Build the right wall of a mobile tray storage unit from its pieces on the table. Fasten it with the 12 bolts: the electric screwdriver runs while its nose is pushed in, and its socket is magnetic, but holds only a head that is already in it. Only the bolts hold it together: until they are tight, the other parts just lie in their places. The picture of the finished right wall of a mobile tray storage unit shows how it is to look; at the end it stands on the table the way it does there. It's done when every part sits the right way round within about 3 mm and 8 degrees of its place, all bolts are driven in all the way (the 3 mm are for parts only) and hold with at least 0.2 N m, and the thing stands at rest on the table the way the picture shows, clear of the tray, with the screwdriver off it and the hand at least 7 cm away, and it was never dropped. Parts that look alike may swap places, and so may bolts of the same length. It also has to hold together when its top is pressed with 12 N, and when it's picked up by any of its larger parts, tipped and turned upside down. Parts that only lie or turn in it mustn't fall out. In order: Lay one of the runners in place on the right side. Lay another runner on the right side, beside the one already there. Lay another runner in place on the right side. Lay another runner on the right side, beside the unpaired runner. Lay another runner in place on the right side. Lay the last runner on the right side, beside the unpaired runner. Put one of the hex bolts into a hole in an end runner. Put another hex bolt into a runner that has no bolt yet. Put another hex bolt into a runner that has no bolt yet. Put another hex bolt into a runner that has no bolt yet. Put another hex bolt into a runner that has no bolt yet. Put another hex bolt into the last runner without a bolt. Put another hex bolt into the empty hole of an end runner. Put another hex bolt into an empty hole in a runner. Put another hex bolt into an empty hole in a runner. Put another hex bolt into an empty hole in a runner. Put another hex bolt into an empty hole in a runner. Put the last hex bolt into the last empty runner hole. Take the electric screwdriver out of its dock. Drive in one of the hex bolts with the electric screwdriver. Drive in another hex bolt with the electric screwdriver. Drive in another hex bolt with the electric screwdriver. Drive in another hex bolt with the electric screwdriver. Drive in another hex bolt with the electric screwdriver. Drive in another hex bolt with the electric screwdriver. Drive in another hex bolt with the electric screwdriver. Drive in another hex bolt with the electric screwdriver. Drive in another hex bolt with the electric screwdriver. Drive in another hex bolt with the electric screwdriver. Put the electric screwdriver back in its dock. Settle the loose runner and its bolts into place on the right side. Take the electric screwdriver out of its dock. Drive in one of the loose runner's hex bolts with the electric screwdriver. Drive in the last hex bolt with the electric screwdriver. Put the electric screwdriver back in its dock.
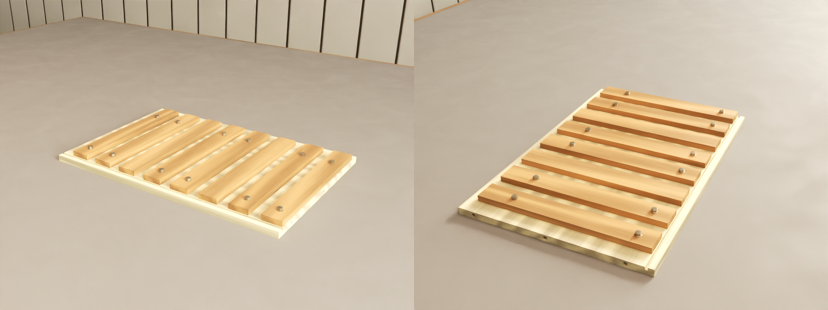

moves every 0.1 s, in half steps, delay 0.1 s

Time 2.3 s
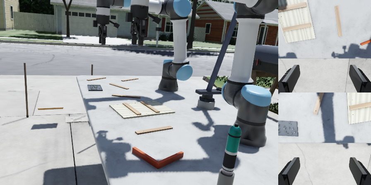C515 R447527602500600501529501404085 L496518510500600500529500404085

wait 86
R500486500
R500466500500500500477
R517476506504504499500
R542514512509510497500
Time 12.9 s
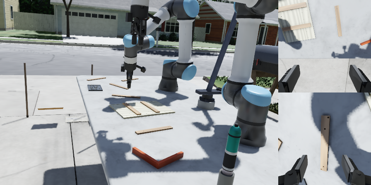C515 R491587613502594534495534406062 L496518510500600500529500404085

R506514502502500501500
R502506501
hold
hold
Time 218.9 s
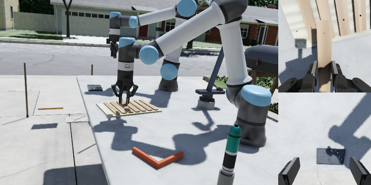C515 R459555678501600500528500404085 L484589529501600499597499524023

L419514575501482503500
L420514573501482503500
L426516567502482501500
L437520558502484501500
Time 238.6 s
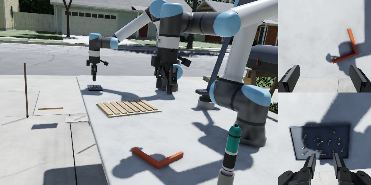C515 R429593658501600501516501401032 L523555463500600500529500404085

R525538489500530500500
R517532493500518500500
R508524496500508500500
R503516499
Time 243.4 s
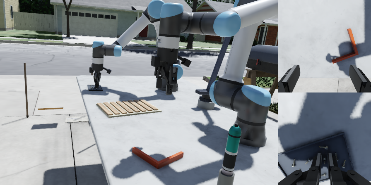C515 R434604656500600501491501400011 L523555463500600500529500404085

R500504500
hold
R500502500
R500504500
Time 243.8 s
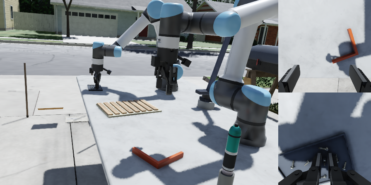C515 R434605656500600501491501400011 L523555463500600500529500404085

hold
R500504500
hold
R500504500
R500504500500500500489
hold
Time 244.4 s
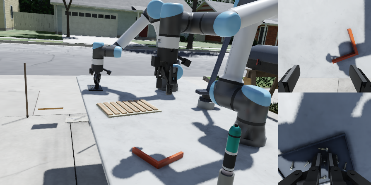C515 R434606656500600500491500400011 L523555463500600500529500404085

hold
hold
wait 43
R502488501
R505468497
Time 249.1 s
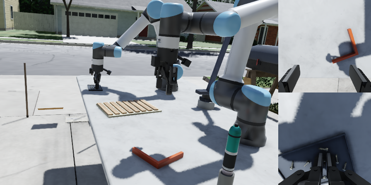C515 R434606656500600500491500400006 L523555463500600500529500404085

R523454480494500492500
R551454460486502479500
R570462445482504471500
R579468437479504466500
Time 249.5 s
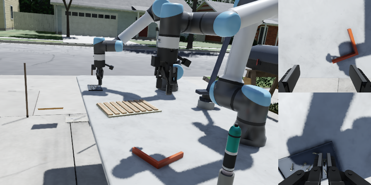C515 R442597650509599494489495401006 L523555463500600500529500404085

R584474435478506464500
R587476433479508462500
R587480433481510462500
R587482433483510461500
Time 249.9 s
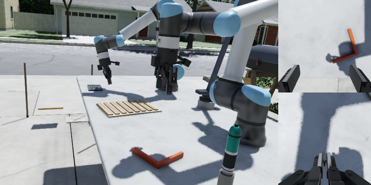C515 R460591636533592479482485403006 L523555463500600500529500404085

R587488433486510460500
R585492433486512460500
R587494431486514458500
R587496431488514458500
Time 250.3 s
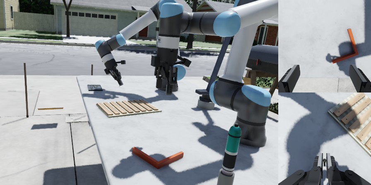C515 R479589622554577467469482407006 L523555463500600500529500404085

R587500433493514458500
R585504433495516458500
R582508436496516461500
R576512440497516463500
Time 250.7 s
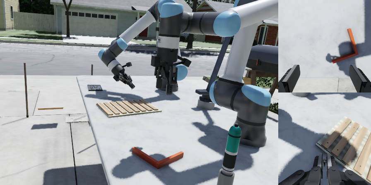C515 R497589607570557458455490411006 L523555463500600500529500404085

R565514449498514468500
R553518458498512472500
R534524473499508483500
R514530488499504491500
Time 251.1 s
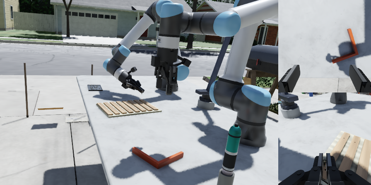C515 R511592597577540451446500416006 L523555463500600500529500404085

R503528497
R500522500
R500514500
R500510500
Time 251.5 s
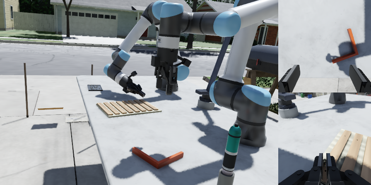C515 R512598596578538450445501416006 L523555463500600500529500404085

R500506500
R500504500
hold
hold
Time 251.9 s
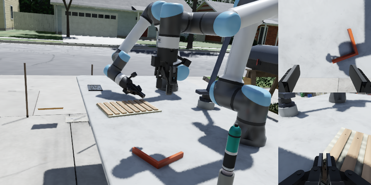C515 R512599596577538450445501416006 L523555463500600500529500404085

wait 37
R498500499
R496500501503500499500
R494500500
R494500500
R498500499501500498500
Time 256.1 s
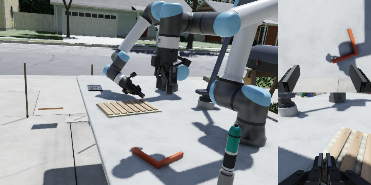C515 R511599596578539450445502416006 L523555463500600500529500404085

R500504500
R500506500
R500506500
R500506500
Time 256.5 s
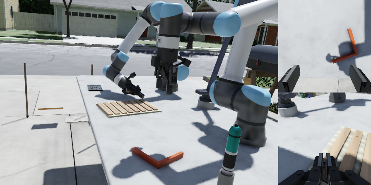C515 R510599596578538450445503416006 L523555463500600500529500404085

hold
R500502500
R500502500
R500504500
